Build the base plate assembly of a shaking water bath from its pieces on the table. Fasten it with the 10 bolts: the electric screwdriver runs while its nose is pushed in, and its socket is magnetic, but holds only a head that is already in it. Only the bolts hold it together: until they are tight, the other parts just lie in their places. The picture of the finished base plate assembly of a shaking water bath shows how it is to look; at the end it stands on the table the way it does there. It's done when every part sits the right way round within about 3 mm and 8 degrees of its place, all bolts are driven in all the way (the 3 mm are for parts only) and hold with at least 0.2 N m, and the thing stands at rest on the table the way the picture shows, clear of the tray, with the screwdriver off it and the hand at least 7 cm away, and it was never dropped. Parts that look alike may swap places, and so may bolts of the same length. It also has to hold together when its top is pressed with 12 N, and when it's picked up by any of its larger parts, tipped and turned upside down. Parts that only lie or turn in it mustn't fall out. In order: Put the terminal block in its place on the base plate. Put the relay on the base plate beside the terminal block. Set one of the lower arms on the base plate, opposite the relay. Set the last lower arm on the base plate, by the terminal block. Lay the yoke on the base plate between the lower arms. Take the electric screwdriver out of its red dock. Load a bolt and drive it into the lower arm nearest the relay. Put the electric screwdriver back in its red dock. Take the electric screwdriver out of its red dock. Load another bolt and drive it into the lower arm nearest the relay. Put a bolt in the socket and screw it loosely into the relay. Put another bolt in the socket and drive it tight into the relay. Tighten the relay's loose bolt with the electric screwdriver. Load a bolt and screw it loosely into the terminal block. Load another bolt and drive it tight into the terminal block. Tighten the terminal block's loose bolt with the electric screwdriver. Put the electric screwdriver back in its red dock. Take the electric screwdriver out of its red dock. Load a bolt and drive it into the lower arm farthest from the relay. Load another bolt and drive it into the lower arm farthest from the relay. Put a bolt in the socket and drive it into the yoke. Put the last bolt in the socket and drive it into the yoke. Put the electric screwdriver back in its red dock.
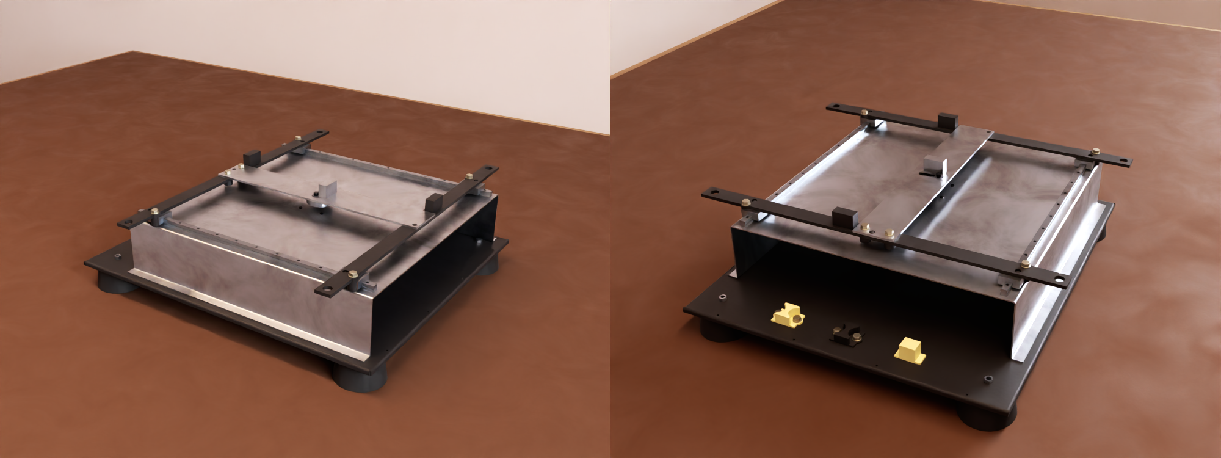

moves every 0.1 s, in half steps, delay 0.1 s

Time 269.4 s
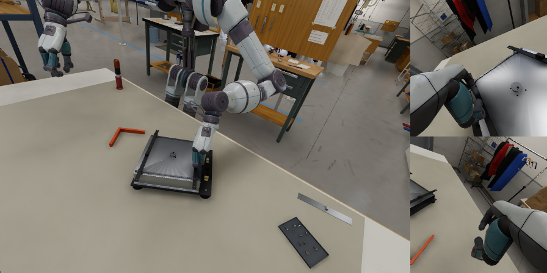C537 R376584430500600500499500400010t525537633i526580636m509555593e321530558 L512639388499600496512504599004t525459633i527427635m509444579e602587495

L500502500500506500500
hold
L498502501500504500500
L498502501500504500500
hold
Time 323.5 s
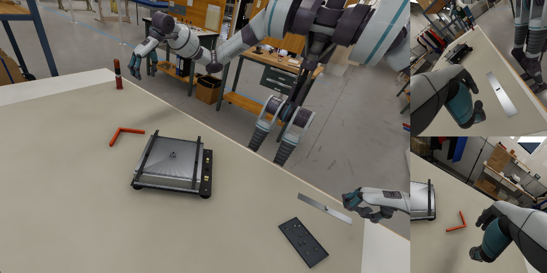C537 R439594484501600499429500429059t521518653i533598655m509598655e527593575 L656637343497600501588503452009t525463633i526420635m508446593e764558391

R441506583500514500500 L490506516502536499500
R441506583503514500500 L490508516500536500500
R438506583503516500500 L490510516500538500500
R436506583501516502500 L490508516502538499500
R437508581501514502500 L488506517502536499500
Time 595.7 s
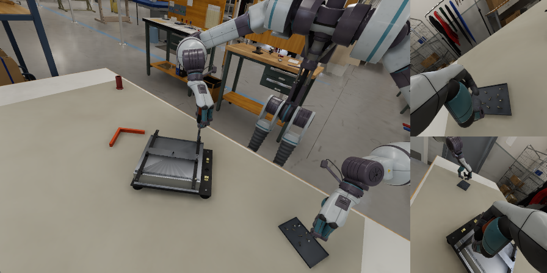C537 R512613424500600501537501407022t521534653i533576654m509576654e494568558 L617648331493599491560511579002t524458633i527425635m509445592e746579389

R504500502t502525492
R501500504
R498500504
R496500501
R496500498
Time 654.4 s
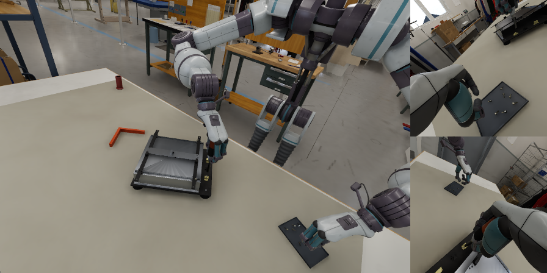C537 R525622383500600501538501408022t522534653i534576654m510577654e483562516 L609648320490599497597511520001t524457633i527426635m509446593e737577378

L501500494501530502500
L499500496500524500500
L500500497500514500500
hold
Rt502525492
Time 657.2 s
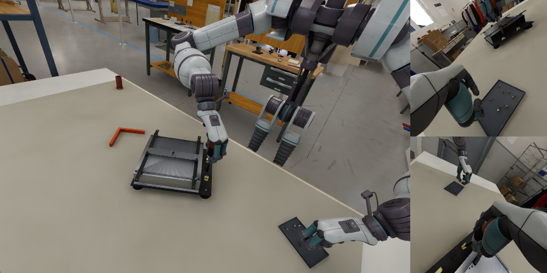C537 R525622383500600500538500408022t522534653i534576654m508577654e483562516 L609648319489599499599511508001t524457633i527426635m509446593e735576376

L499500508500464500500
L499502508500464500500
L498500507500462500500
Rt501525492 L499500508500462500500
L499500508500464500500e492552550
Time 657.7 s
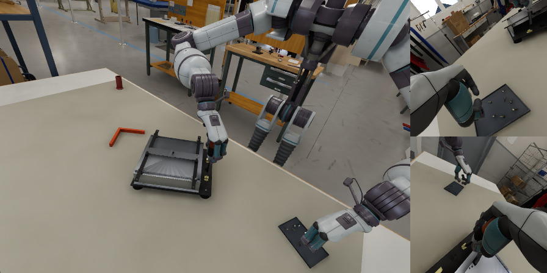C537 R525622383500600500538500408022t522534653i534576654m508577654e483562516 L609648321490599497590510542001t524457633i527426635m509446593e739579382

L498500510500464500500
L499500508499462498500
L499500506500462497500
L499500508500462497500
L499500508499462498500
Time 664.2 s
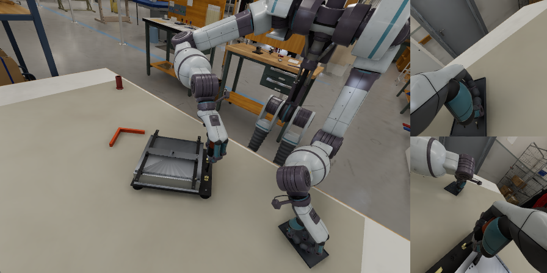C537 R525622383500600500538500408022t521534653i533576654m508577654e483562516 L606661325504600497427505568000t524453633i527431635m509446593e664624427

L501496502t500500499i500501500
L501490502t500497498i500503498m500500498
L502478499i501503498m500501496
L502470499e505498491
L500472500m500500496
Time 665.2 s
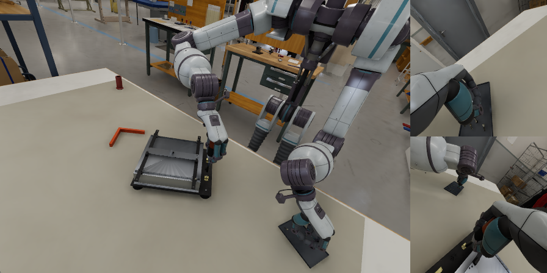C537 R525622383500600500538500408022t520534653i533576654m508577654e483562516 L607654325504600497427505568000t524451633i528434635m509446585e665624426

Lm500499498
Lm500499498
L500500500500504500500
L500500500500512500500
L501502502500522500500
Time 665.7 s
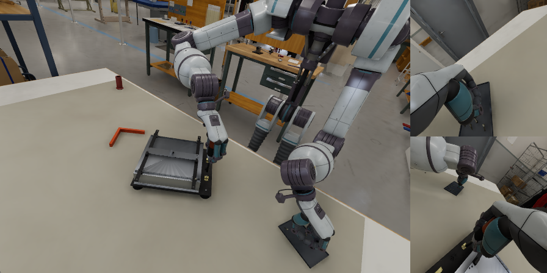C537 R525622383500600500538500408022t520534653i533576654m508577654e483562516 L607654325504600497429505570000t524451633i528434635m509445581e665624426

L503502503500530500500
L505504503500534500500t501496498e563500495
L504502502500536503500e574494484
L504504502501536502500
L504502502501536502500
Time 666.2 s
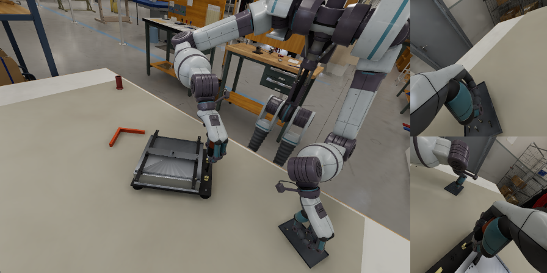C537 R525622383500600500538500408022t520534653i533576654m508577654e483562516 L607655325504600496452506588000t524451633i528434635m509445580e679624424

L504504505501536502500
L504504502501536502500i500503499e564490490
Rt501525492 L503502500500536503500
L504504502500536503500
L503504503503536503500
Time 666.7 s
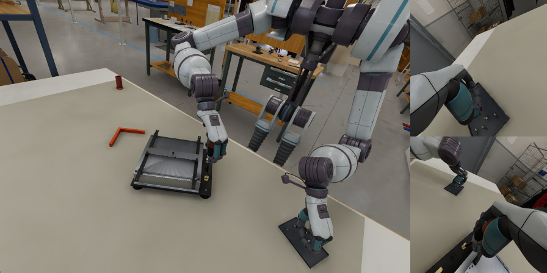C537 R525622384500600500538500408022t520534653i533576654m508577654e483562516 L608656326502600495485505599000t524451633i528434636m509445580e695621421

L505504503501536502500
L506504501501536502500e562476478
L504504502503536503500
L504504502503532503500
L506510501501528502500
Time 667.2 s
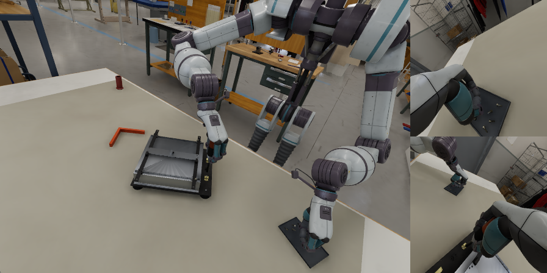C537 R525622384500600500538500408022t520534653i533576654m508577654e483562516 L608657326501600496515504599000t524451633i528434636m509445580e710616416

L504512499500520503500
L502514499500510503500
L500514500
hold
hold
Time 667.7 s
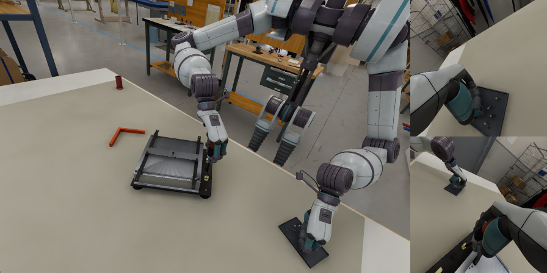C537 R525622383500600500538500408022t520534653i533576654m508577654e483562516 L609660326499600496530504595000t524451633i528434636m509445580e716613414

hold
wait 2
Lt500498499i500501499
Lt500501500i500499500
hold
Rt502525492 Lt500503500i499496500m500501504
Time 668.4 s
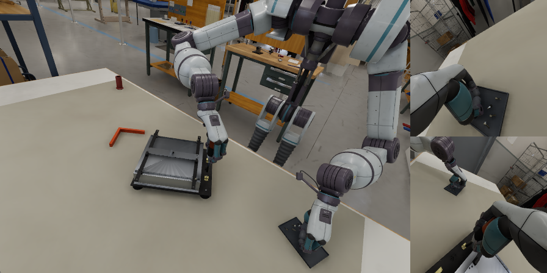C537 R525622383500600500538500408022t520534653i533576654m508577654e483562516 L609660326499600496530504595000t524452633i528433636m509445580e716613414

Lt500506500i499493500m500500507
Lt500510500i499491500m500501509
Lt500510501i499491500m500500507
Lt500506500m500500505
hold
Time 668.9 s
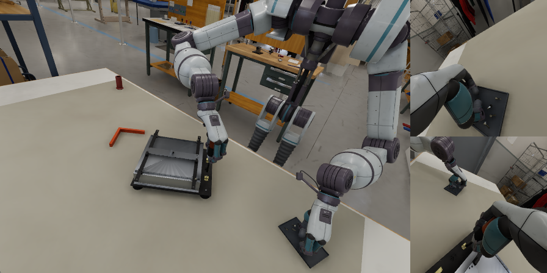C537 R525622383500600500538500408022t521534653i533576654m508577654e483562516 L609660326499600496530504595007t524462633i526422636m509446590e716613414

Lm500500502
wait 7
Li500501500
Ri498489496 L502492499t500496500i500504500
L502478499t500498500i500502499
L510462500t501492497i501507496m500500497
Rm500487495 L524450504t502486494i502512493m500501496e528482487
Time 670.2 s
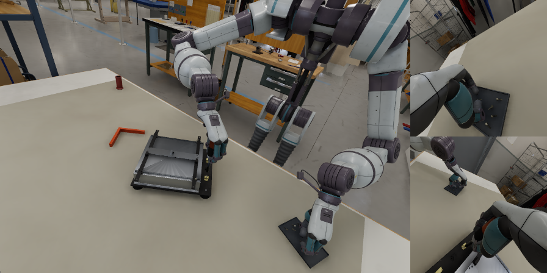C537 R525622383500600500538500408022t521534653i533576654m508577654e483562516 L609658326499600496530504595006t524461633i526423635m509446593e717612414

L527454504t502485494i503513494
L522464502m500500496
L514480502t500496499i500504500m500500496
L506490501t499508504i498492505m500499505
L500498500i498492505
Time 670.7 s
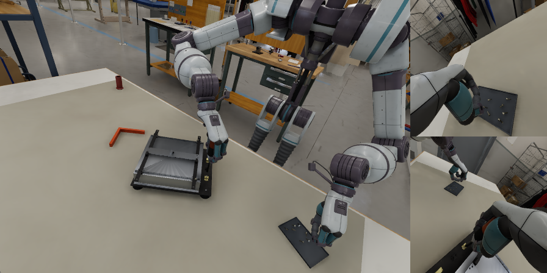C537 R525622384500600500538500408022t521534653i533576654m509577654e483562516 L615648327499600496530504595000t525449629i529433630m509446587e723609412

Ri498490497
hold
hold
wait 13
L500502500
L493512498
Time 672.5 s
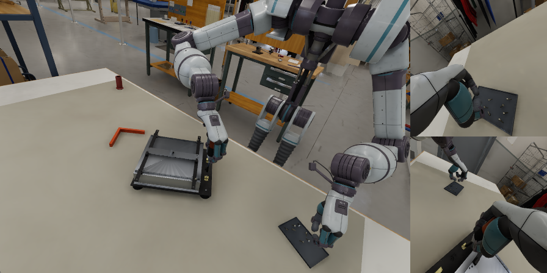C537 R525622383500600500538500408022t521534653i533576654m509577654e483562516 L615648327499600496530504595001t524458633i527426635m509446593e723609412

L483526498500502500500
L475540497497504500500
L475546497496504501500
L483544501
L494532499
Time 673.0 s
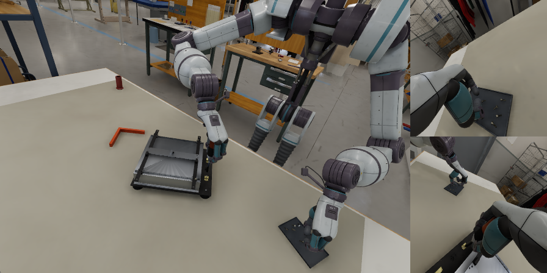C537 R525622383500600501538501408022t521534653i533576654m509577654e483562516 L610656326499600495532505595001t524458633i527426635m509446593e719611413

L498520501
L501510502
L501508502
L500506500
hold
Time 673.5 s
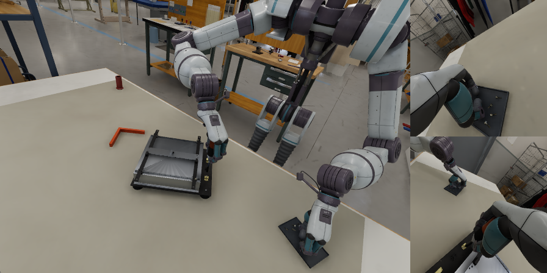C537 R525622383500600500538500408022t521534653i533576654m509577654e483562516 L609661326499600495532506594001t524458633i527426635m509446593e718612414

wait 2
Lt500500501
hold
Lt500496500i500503500
Lt500495500i500505500
hold
L500496500t500497500i501505500
Lt500497500i501504500
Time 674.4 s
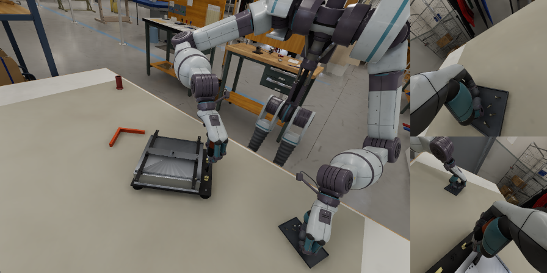C537 R525622384500600500538500408022t521534653i533576654m509577654e483562516 L609661326499600494532506594000t524453633i527430635m509446593e718612414

L500504500t500497500i501504500
Lt500496500i500503500
Lt500499499i500502499m500500499
L501500502t500498498i500503498m500501496
L501494502
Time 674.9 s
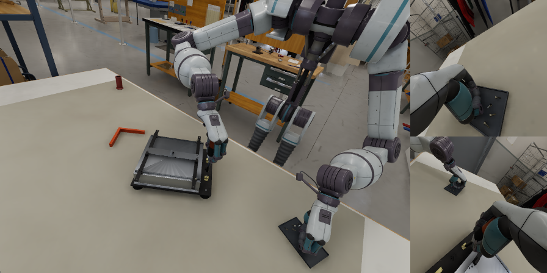C537 R525622384500600500538500408022t521534653i533576654m509577654e483562516 L609661326499600494532506594000t524450633i528434635m509446593e718612415

L500484500t501497499m500500496
L499474498m500500496
L500470500m500500496
L500472500m500500496e506492485
L500480500m500500496
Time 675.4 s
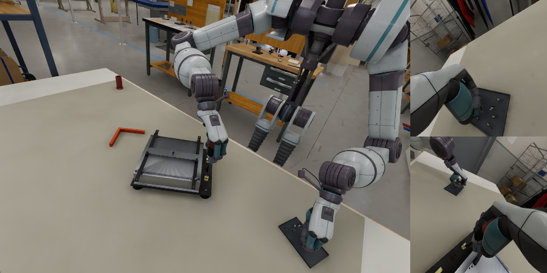C537 R525622383500600500538500408022t521534653i533576654m509577654e483562516 L609657326499600494532506594000t524450633i528434635m509446587e718612414

hold
Lm500499497
hold
hold
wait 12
R503496497
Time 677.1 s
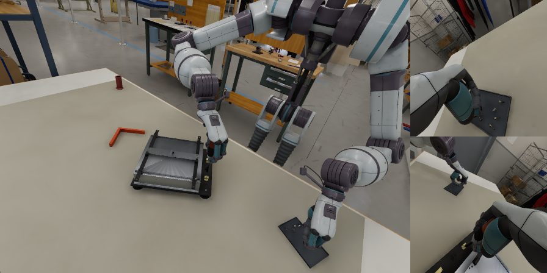C537 R525622383500600500538500408022t521534653i533576654m509577654e483562516 L609654326499600494532506594000t524450633i528434635m509445581e719611412

R512490493500496500500
R527480486500490500500
R541472477500486500500
R555464469500482500500e503494449 L498496501499502498500
R564456461500480500500 L497490505492506493500
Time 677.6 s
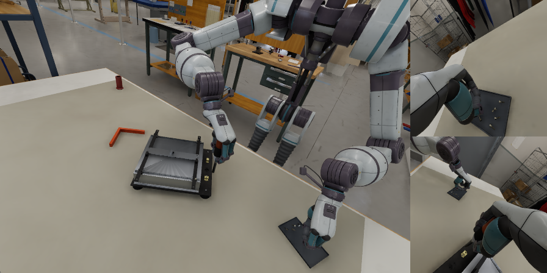C537 R531617380500600500545500411022t521534653i533576654m509577654e483562511 L609654326499600494532506594000t524450633i528434635m509445581e719611412

R572452455500478500500 L493484508484508487500
R576454457502476499500 L490482513479508481500
R576452457500476500500 L488474514477510478500
R575448455500476500500t503525492 L487470516476512476500t500498499
R576448457500476500500e518482414 L490474516476512476500
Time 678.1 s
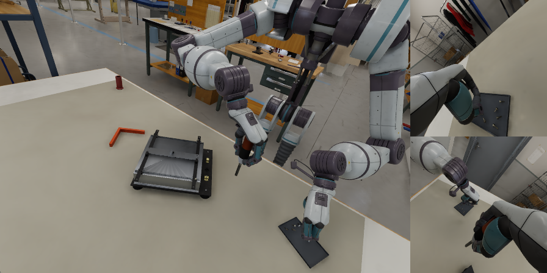C537 R551605368500600500564501423022t521534653i533576654m509577654e486561491 L607648328513596477542516589000t524450633i528434635m509445581e717611411

R576448457500476500500 L488476514475510479500
R574446458499476498500i498489496 L490478513475510479500
R574446458500476497500 L488476514474512477500
R573448460500476500500t501525492 L488476514476512476500
R574448458500476500500 L487476516477510478500e493496485
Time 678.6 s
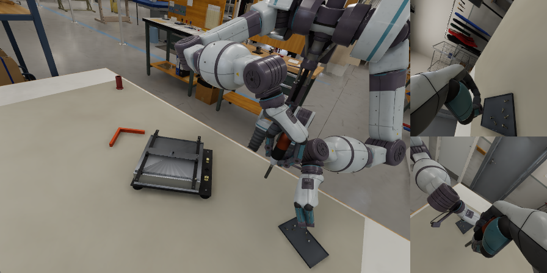C537 R572591356500600501580500440022t521534653i533576654m509577654e492557467 L605641331529583452556526579000t524450633i528434635m509445581e716611409

R575448455499476498500 L488476517475510479500
R575450455499476498500 L488478514474512477500
R571456461500478500500e545470422 L488480514476512476500
R561458467500480500500 L488478514477510478500
R547466472500484500500 L488478514477510478500
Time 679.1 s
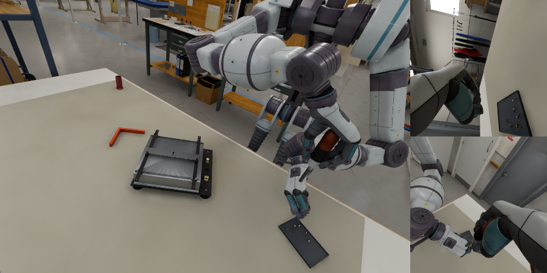C537 R592578345500600501591500459022t521534653i533576654m509577654e504550444 L602634334538562432569530566000t524450633i528434635m509445581e714610406

R533476481500490500500 L490478513476512476500
R521484488497494500500 L492478512474512477500
L493478511475512479500i500503499
R500502500 L493478511475510479500e505488481
R497512500 L492478512474510477500
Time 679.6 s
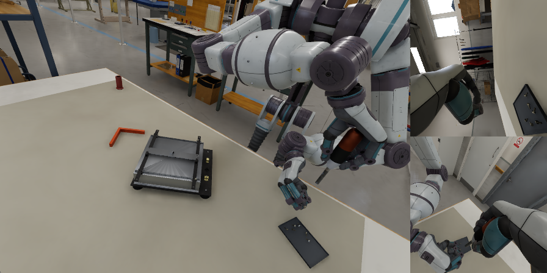C537 R598574341500600500594500466022t521534653i533576654m509577654e511546436 L600626337540536416582528551000t524450633i528435635m509445581e714609404

R499524498 L493480511477510478500
R500536500 L496486508482508484500
R500534500 L497490505488506489500
R500528500
R501518502
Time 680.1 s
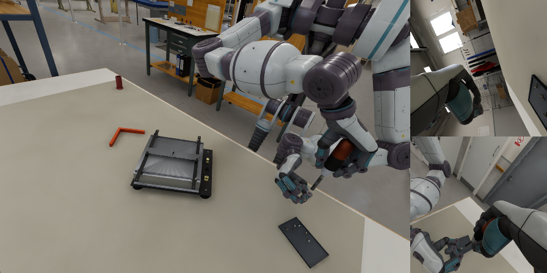C537 R598582340500600500594500466022t521534653i533576654m509577654e512550437 L598621339538515409589522540000t524450633i528435635m509445581e715607400

R501508502
hold
hold
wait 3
L500498500
hold
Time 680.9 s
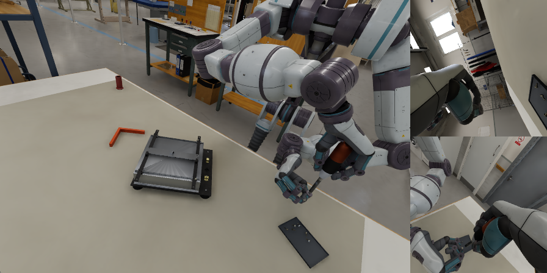C537 R598584340500600500594500466022t521534653i533576654m509577654e512552438 L598622339538515409589522540000t524450633i528435635m509445581e715607400

hold
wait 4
Rm500487494
hold
hold
Ri498490497
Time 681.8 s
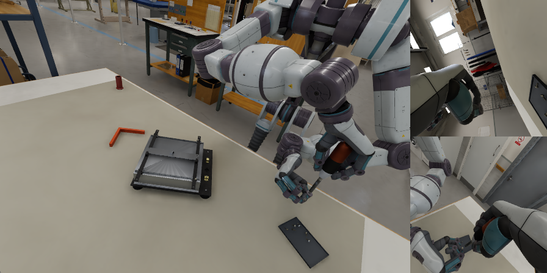C537 R598584340500600500594500466022t521534653i533576654m510577654e512552438 L598621339538515409589522540000t524450633i528435635m509445581e715607400

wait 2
R500502500
R500512500
R502522499
R502530499
R500528500
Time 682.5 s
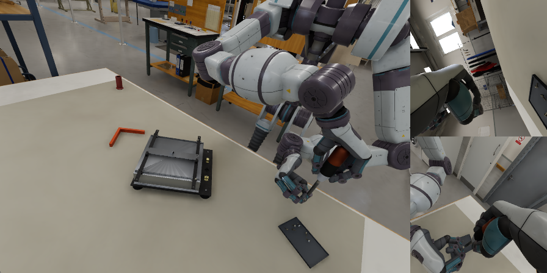C537 R598588340500600500594500466022t521534653i533576654m510577654e512553438 L598621339538515409589522540000t524450633i528435635m509445581e715607400

R500524500
R500516500e498502501
R500508500
hold
R500500500
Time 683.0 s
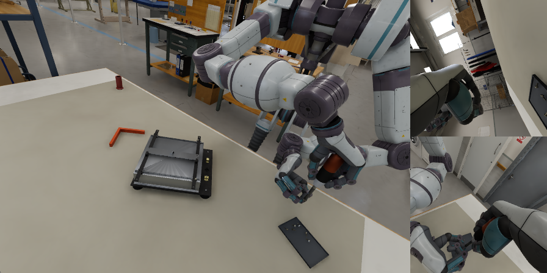C537 R598593340500600500594500466022t521534653i533576654m510577654e513556439 L598621339538515409589522540000t524450633i528435635m509445581e715607400

hold
R501502502
R501502502
R500502500
R500502500
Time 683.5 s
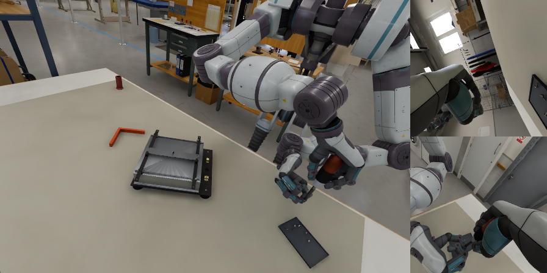C537 R598594340500600500594500466022t521534653i533576654m510577654e513556439 L598621339538515409589522540000t524450633i528435635m509445581e715607400

hold
hold
hold
hold
hold
hold
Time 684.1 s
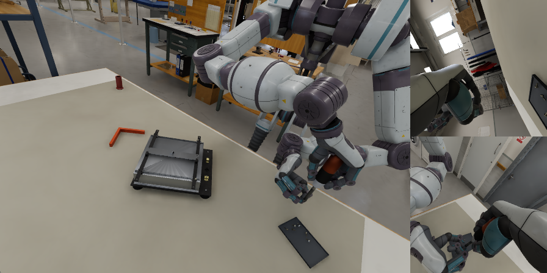C537 R598594340500600500594500466022t521534653i533576654m510577654e513556439 L598621339538515409589522540000t524451633i528435635m509445581e715607400

R500500500500504500500
R499498498500514500500
R500498500500522500500
R501498502500524500500
R503498500500524500500
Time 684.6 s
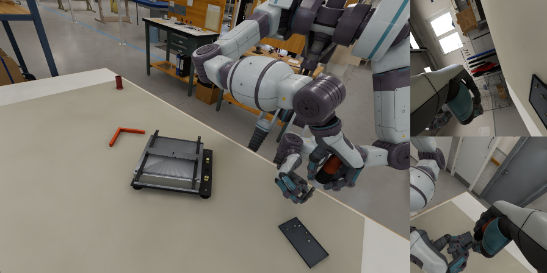C537 R598594340500600500589500455022t521534653i533576654m510577654e512557440 L598621339538515409589522540000t524451633i528435635m509445581e715607400

R503498500500524500500
R500498500500524500500
R498498501500524500500
R498498501499524498500
R500498503499524498500
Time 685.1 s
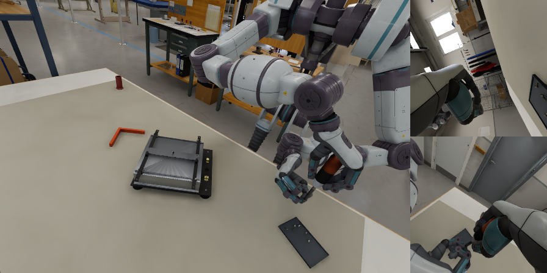C537 R598594340500600501577500436022t521534653i533576654m510577654e510558443 L598621339538515409589522540000t524451633i528435635m509445581e715607400

R500498500498524501500
R502498499498524501500
R502498499500524500500
R500500500500524500500
R500498500500524500500
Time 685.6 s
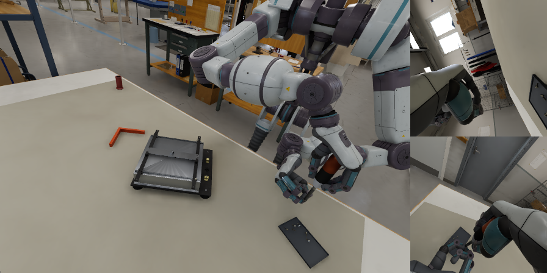C537 R599594340501600500560500420022t521534653i533576654m510577654e509560445 L598621339538515409589522540000t524451633i528435635m509445581e715607400

R501498502500524500500
R501498502498524501500
R500498500498524501500
R500498500500524500500
R500498500501524502500
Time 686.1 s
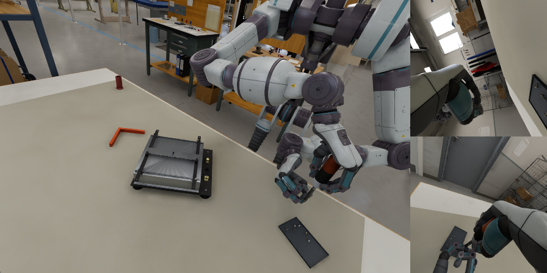C537 R598594340501600500539499408022t521534653i533576654m510577654e510563446 L598621339538515409589522540000t524451633i528435635m509445581e715607400

R500498500501524502500
R500498500500524500500
R500500500498524501500
R501500502500524503500
R501498502501524502500
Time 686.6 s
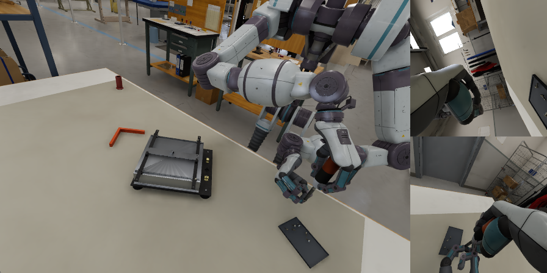C537 R598594340501600500517500401022t521534653i533576654m510577654e513566445 L598621339538515409589522540000t524451633i528435635m509445581e715607400

R500498500500524500500
R500498500500524500500
R500498500501524502500m498487494
R500498500501524502500t502525493
R500498500498524501500
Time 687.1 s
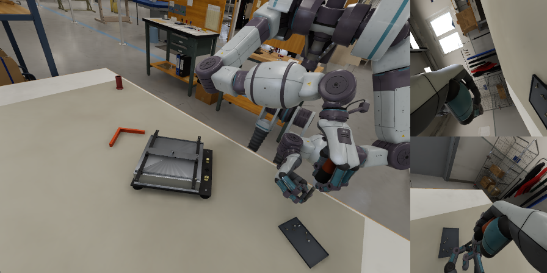C537 R598594339501600500494500400022t521534653i533576654m509577654e517568444 L598621339538515409589522540000t524451633i528435635m509445581e715607400

R501498502498524501500 Li500502499
R501498502501524502500m500487494 Lt501497498
R500498500501524502500
R499500498501524502500
R500500500501524502500
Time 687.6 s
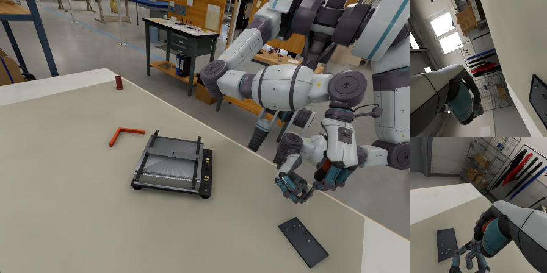C537 R598594340501600500471500404022t521534653i533576654m509577654e523571441 L598621339538515409589522540000t524451633i528435635m509445581e715607400

R500498500500524503500
R500498500500518503500t501525492
hold
R500498500500502500500
hold
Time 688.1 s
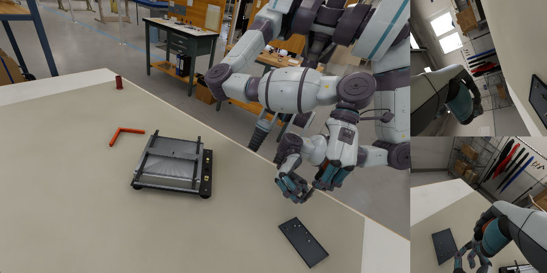C537 R598594339500600500457500410022t521534653i533576654m509577654e527573439 L598621339538515409589522540000t524451633i528435635m509445581e715607400

hold
hold
hold
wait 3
R500498500501496502500
R498498501501488502500
